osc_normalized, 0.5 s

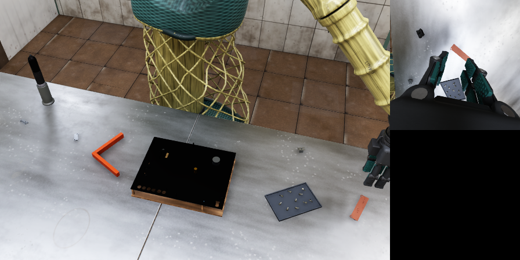R 905 -311 898, -1 0 -100, 45 -90 0, 40. Base. Camera 935 -1127 1762, -45 52 -73, 76 65 0

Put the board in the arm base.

[0.209, -0.107, -0.305, -0.003, 0.003, 0.083, 0.28, 0.000, 0.000, 0.000]
